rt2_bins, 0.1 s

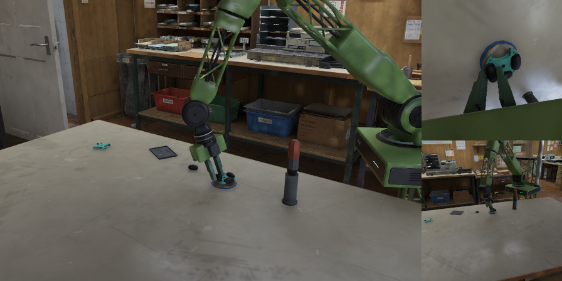R 699 175 25, -31 3 -95, -74 -63 22, 20. Base. Camera 627 1340 599, 8 -93 -35, -100 -8 0

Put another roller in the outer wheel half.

0 129 128 127 128 128 128 220 128 128 128
